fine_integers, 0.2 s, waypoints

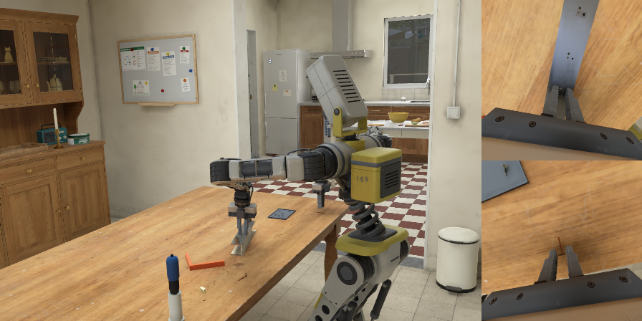R 462 -386 801, 0 0 -100, 26 -97 0, 18. L 442 174 822, 8 -4 -100, -82 -56 -4, 14. Base. Camera -894 1416 1481, 72 -67 -19, -69 -73 -4
46216,-38649,80065,31105,4099,67,1831,44190,17391,82170,27727,-14660,1396,1436,0,0,0

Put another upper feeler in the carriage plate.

46236,-38656,80042,31107,4099,59,1831,44270,17274,82169,27793,-14540,1405,2936,1,-1,0
